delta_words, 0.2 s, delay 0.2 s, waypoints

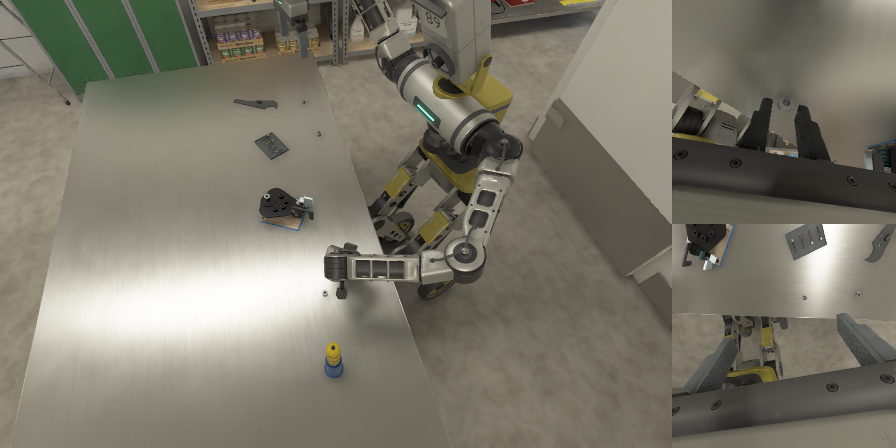R -116 561 957, 0 100 0, -48 0 88, 110. L 47 961 524, 23 79 57, -93 0 37, 26. Base. Camera 1743, 0 83 55, 100 0 0

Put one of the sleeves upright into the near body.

R right 1 L left 1 down 1 near 2 tipaway 20 tipright 8
